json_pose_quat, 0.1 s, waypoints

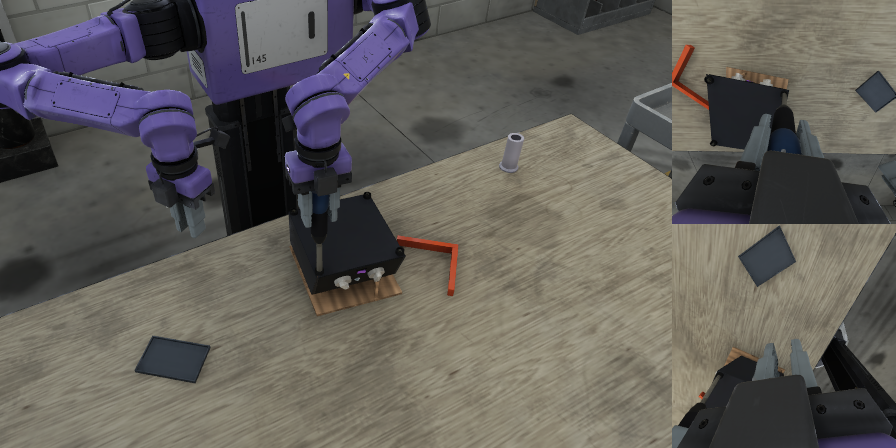R 432 -322 232, 0 1 -100, -86 -52 0, 20. L 534 -130 257, 0 0 -100, -16 -99 0, 34. Base. Camera 1193 -460 919, -64 35 -68, 48 88 1
{"right": {"position": [0.432, -0.322, 0.232], "rotation": [0.004, -0.871, 0.491, 0.002], "gripper": 0.020}, "left": {"position": [0.534, -0.130, 0.257], "rotation": [0.000, 0.997, -0.078, -0.001], "gripper": 0.034}, "base": [0.000, 0.000, 0.000]}

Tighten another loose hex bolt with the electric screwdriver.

{"right": {"position": [0.431, -0.322, 0.232], "rotation": [0.008, -0.869, 0.494, 0.009]}, "left": {"position": [0.535, -0.129, 0.250], "rotation": [-0.002, 0.997, -0.080, -0.002], "gripper": 0.000}, "base": [0.000, 0.000, 0.001]}
